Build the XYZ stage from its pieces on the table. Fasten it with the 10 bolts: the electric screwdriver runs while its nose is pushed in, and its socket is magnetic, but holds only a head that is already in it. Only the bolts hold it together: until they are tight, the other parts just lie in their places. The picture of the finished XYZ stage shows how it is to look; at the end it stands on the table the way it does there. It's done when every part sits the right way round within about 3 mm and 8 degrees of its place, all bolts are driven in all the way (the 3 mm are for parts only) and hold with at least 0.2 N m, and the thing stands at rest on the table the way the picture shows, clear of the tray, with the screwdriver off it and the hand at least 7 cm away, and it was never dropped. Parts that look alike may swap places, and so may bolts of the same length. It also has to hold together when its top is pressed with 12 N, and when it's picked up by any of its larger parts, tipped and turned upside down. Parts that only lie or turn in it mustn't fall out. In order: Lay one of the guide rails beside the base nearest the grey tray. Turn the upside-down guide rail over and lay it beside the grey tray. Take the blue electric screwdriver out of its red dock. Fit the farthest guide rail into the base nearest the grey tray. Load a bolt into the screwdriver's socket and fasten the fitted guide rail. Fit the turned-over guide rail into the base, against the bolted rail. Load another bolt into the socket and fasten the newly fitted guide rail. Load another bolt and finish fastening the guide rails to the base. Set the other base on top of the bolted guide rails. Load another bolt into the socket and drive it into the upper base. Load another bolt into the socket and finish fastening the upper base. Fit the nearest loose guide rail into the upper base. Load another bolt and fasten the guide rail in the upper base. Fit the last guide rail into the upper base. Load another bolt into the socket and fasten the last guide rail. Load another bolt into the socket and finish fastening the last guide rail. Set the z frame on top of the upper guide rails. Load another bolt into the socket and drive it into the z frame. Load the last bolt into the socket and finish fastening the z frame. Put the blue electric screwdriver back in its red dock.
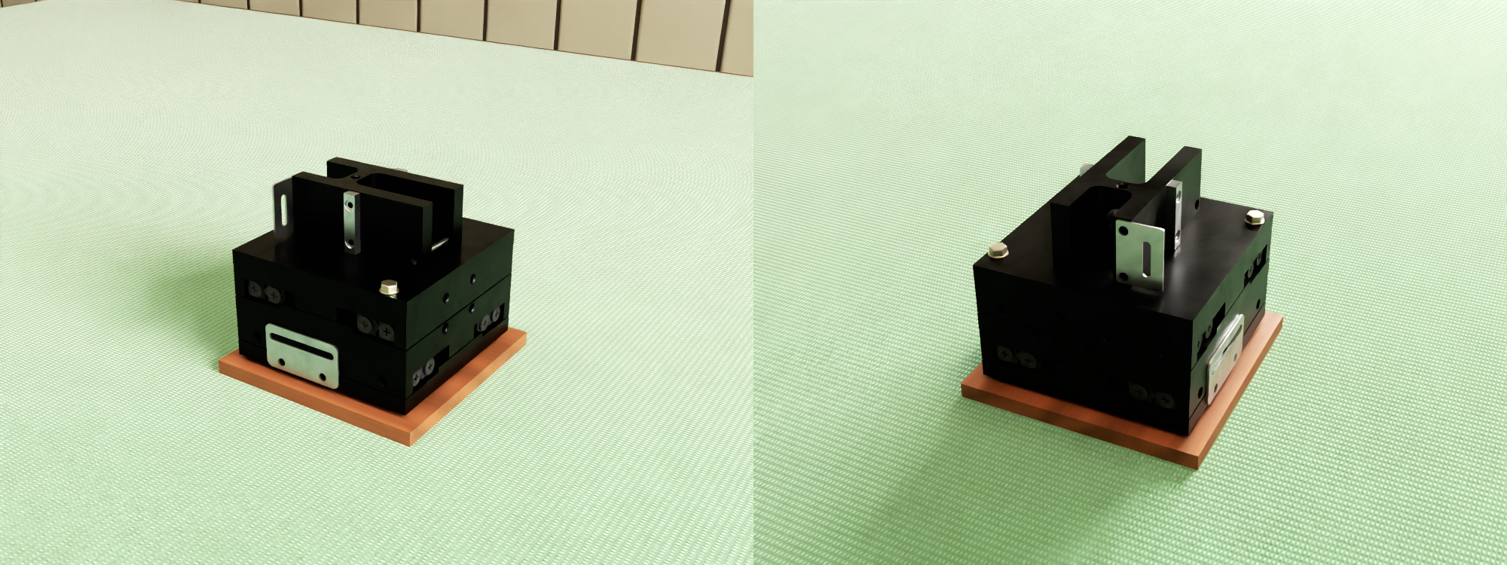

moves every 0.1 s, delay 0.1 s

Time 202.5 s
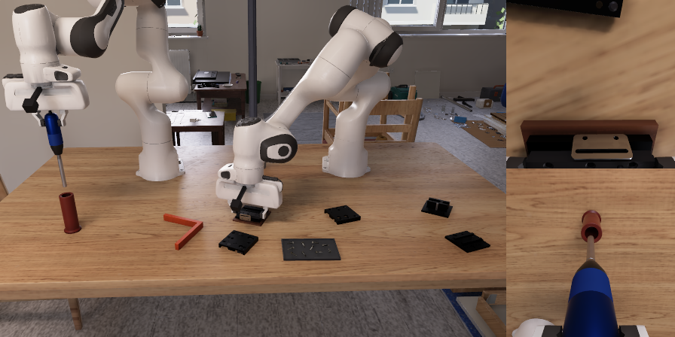C523 R368580515500600500400500496035e405495625 L497655528499600500407499535077e580528560

L501501499
hold
L500500499
L499500499
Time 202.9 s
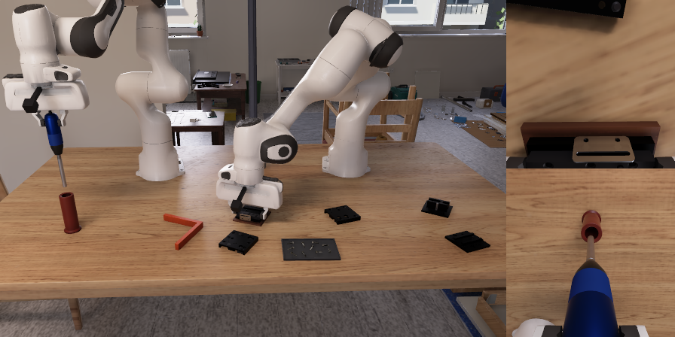C523 R368580515500600500400500496035e405495625 L497655527499600500407499536077e580529560

L499500500
L499501501
L500501501
hold
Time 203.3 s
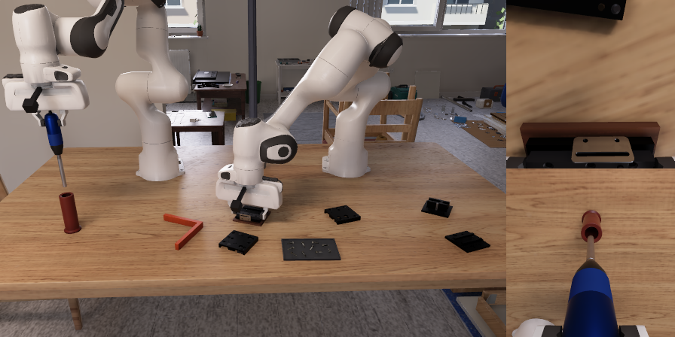C523 R368580515500600500400500496035e405495625 L497655527499600500406499535077e579529560

L500502501
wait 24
L500502500
L500501500
L500500500500500500514
hold
hold
hold
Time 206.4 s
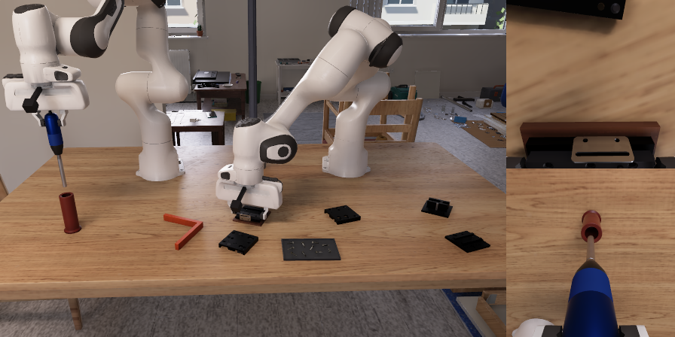C523 R368580515500600500400500496035e405495625 L497655527499600500407499535080e579529560

hold
L500499500499500497500
L500498500498500495500
L499497501498500495500
L501498500498500495500
L500498500498501495500
